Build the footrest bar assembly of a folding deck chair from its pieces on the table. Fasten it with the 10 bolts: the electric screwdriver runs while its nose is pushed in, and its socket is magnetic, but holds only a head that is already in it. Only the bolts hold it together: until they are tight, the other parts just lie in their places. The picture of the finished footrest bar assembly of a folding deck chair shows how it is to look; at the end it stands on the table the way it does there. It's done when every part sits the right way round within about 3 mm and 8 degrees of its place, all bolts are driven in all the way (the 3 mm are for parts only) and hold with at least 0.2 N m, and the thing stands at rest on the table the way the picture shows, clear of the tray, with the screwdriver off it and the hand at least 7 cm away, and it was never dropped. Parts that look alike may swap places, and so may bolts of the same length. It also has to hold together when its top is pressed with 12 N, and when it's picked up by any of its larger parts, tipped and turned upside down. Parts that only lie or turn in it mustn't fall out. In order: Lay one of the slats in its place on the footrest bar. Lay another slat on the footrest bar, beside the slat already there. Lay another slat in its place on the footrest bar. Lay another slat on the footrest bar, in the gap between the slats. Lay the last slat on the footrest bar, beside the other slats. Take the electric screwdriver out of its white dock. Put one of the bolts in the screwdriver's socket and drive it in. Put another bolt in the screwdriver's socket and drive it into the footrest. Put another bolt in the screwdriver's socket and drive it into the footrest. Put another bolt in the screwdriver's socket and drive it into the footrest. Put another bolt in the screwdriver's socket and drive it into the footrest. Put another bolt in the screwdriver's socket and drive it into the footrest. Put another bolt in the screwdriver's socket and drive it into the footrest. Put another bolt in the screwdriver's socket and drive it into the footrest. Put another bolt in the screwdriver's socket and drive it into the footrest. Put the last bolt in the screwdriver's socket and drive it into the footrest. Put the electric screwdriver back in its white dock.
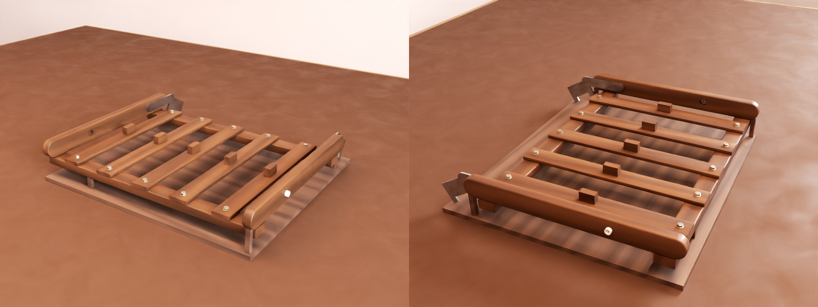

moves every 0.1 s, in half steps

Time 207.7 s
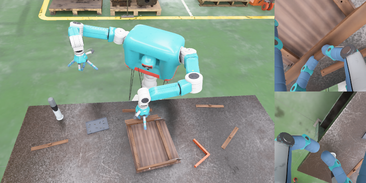C549 R418711478500600500488500401009t500489611i597500608m500511611r404500608e399677545 L518746406501600497403500477012t500512623i583500619m500487623r425500622e588681424

hold
L503498500
hold
hold
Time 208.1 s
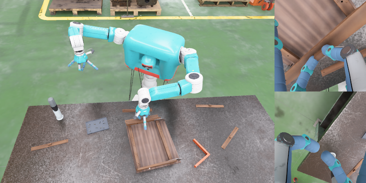C549 R418711478499600500488500401009t500489611i597500608m500511611r404500608e399677545 L519746406501600497403500477012t500512623i583500619m500487623r425500622e588681424

hold
hold
hold
hold
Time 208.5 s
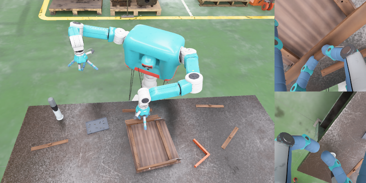C549 R418711478500600500488500401009t500489611i597500608m500511611r404500608e399677545 L519746406501600497403500477012t500512623i583500619m500487623r425500622e588681424

hold
hold
hold
hold
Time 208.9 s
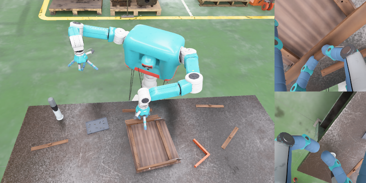C549 R418711478500600500488500401009t500489611i597500608m500511611r404500608e399677545 L519746406501600497403500477012t500512623i583500619m500487623r425500622e588681424

hold
hold
hold
hold
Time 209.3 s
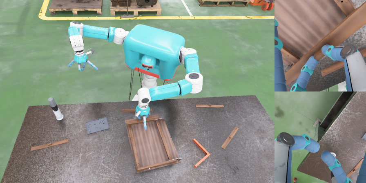C549 R418711478500600500488500401009t500489611i597500608m500511611r404500608e399677545 L519746406501600497403500477012t500512623i583500619m500487623r425500622e588681424

hold
hold
hold
hold
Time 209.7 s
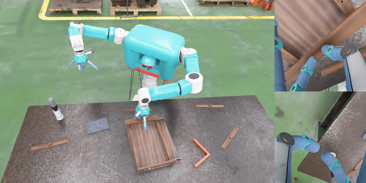C549 R418711478500600500488500401009t500489611i597500608m500511611r404500608e399677545 L518746406501600497403500477012t500512623i583500619m500487623r425500622e588681424

hold
hold
hold
hold
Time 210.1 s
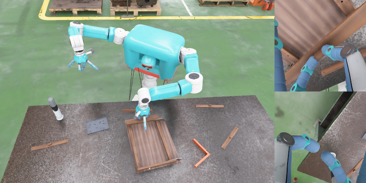C549 R418711478500600500488500401009t500489611i597500608m500511611r404500608e399677545 L518746406501600497403500477012t500512623i583500619m500487623r425500622e588681424

hold
hold
hold
L501498502
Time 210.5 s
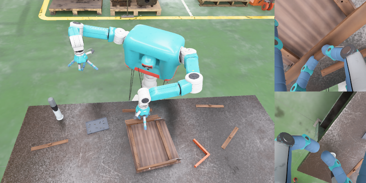C549 R418711478500600500488500401009t500489611i597500608m500511611r404500608e399677545 L518746406501600497403500477012t500512623i583500619m500487623r425500622e588681424

L506504501
L510512498
L514522492
L516532489
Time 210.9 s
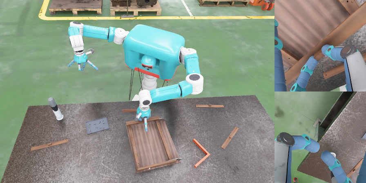C549 R418711478500600500488500401009t500489611i597500608m500511611r404500608e399677545 L521750404501600497403500477012t500512623i583500619m500487623r425500622e589682423

L518540490
L518542490
L515540494
L509534499
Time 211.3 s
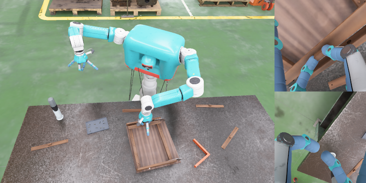C549 R418711478500600500488500401009t500489611i597500608m500511611r404500608e399677545 L524760402501600497403500477012t500512623i583500619m500487623r425500622e591687423

L504526502
L501518502
L503512500
L503506500
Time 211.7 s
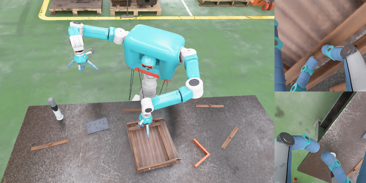C549 R418711478500600500488500401009t500489611i597500608m500511611r404500608e399677545 L524764402501600497403500477012t500512623i583500619m500487623r425500622e591690422

hold
hold
hold
hold
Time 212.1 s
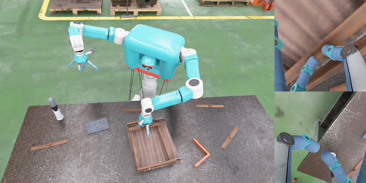C549 R418711478500600500488500401009t500489611i597500608m500511611r404500608e399677545 L524764402501600497403500477012t500512623i583500619m500487623r425500622e591690422

hold
hold
hold
hold
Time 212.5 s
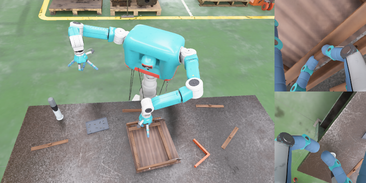C549 R418711478500600500488500401009t500489611i597500608m500511611r404500608e399677545 L524764402501600497403500477012t500512623i583500619m500487623r425500622e591690422

hold
hold
hold
hold
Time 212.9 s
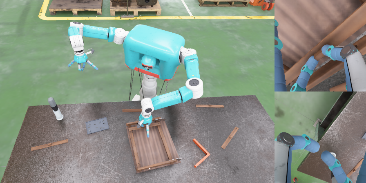C549 R418711478500600500488500401009t500489611i597500608m500511611r404500608e399677545 L524764402501600497403500477012t500512623i583500619m500487623r425500622e591690422

hold
hold
hold
hold
hold
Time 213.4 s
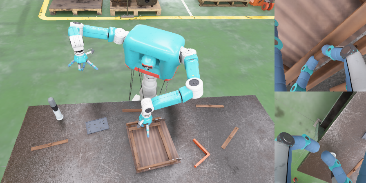C549 R418711478500600500488500401009t500489611i597500608m500511611r404500608e399677545 L524764402501600497403500477012t500512623i583500619m500487623r425500622e591690422

hold
hold
hold
hold
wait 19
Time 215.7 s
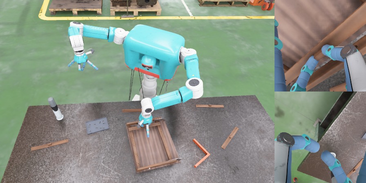C549 R418711478500600500488500401009t500489611i597500608m500511611r404500608e399677545 L524764402501600497403500477012t500512623i583500619m500487623r425500622e591690422

hold
hold
hold
hold
hold
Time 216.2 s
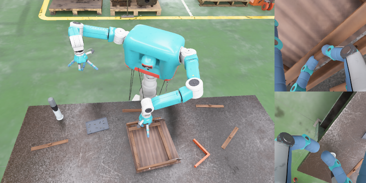C549 R418711478500600500488500401009t500489611i597500608m500511611r404500608e399677545 L524764402501600497403500477012t500512623i583500619m500487623r425500622e591690422

hold
hold
hold
hold
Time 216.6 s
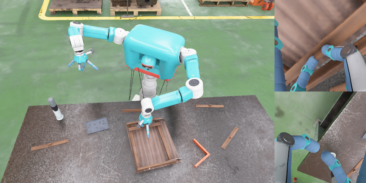C549 R418711478500600500488500401009t500489611i597500608m500511611r404500608e399677545 L524764402501600497403500477012t500512623i583500619m500487623r425500622e591690422

hold
hold
hold
hold
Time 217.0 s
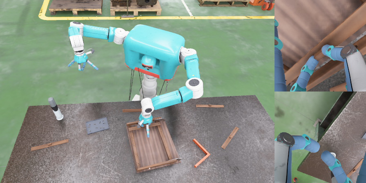C549 R418711478500600500488500401009t500489611i597500608m500511611r404500608e399677545 L524764402501600497403500477012t500512623i583500619m500487623r425500622e591690422

hold
hold
hold
hold
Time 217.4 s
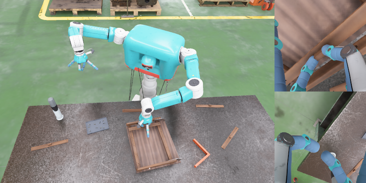C549 R418711478500600500488500401009t500489611i597500608m500511611r404500608e399677545 L524764402501600497403500477012t500512623i583500619m500487623r425500622e591690422

hold
hold
hold
L500498503
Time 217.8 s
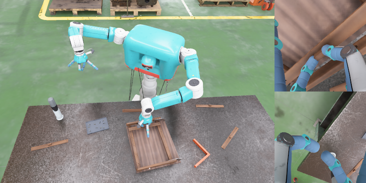C549 R418711478500600500488500401009t500489611i597500608m500511611r404500608e399677545 L524764402501600497403500477012t500512623i583500619m500487623r425500622e591690422

L500500503
L500502503
L500504503501500502500
L500504503
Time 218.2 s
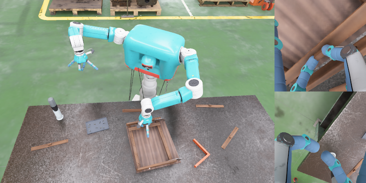C549 R418711478500600500488500401009t500489611i597500608m500511611r404500608e399677545 L524765403500600498403500477012t500512623i583500619m500487623r425500622e591691422

L501502502
L501502502
hold
hold
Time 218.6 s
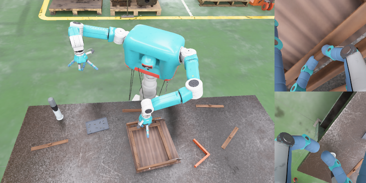C549 R418710478499600500488500401009t500489611i597500608m500511611r404500608e399677545 L524766403500600498403499477012t500512622i583500619m500487623r425500622e591691422

hold
hold
hold
hold
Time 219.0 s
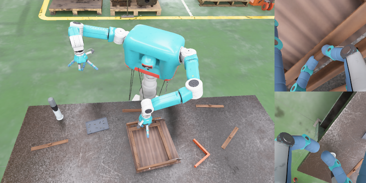C549 R418711478500600500488500401009t500489611i597500608m500511611r404500608e399677545 L524766403500600498403499477012t500512622i583500619m500487623r425500622e591691422

hold
hold
hold
hold
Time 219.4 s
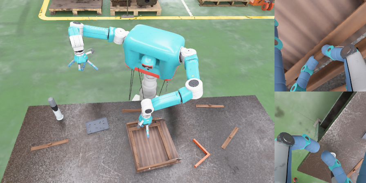C549 R418711478500600500488500401009t500489611i597500608m500511611r404500608e399677545 L524766403500600498403499477012t500512622i583500619m500487623r425500622e591691422

Lt500488493
hold
hold
hold
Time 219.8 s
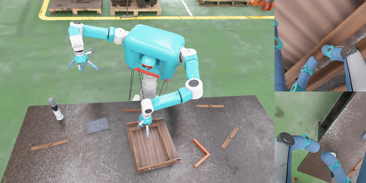C549 R418711478500600500488500401009t500489611i597500608m500511611r404500608e399677545 L524766403500600498403500477012t500512622i583500619m500487623r425500622e591691422

hold
hold
hold
hold
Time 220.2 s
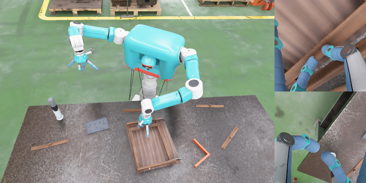C549 R418711478500600500488500401009t500489611i597500608m500511611r404500608e399677545 L524766403500600498403500477012t500512622i583500619m500487623r425500622e591691422

hold
hold
hold
hold
